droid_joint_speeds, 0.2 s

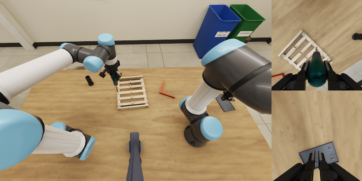R joints -69 -8 139 131 90 32, 305 -680 86, -1 1 -100, 98 -19 -1, 8. L joints 23 -4 112 106 91 -17, 412 126 230, -1 1 -100, 64 77 0, 37. Camera -91 -2 850, 53 -2 -85, -3 -100 0

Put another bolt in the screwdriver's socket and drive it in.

[-0.11, 0.26, -0.07, 0.58, 0.30, 0.29, 0.90, 0.00, 0.00, 0.00, 0.00, 0.00, 0.00, 0.68]
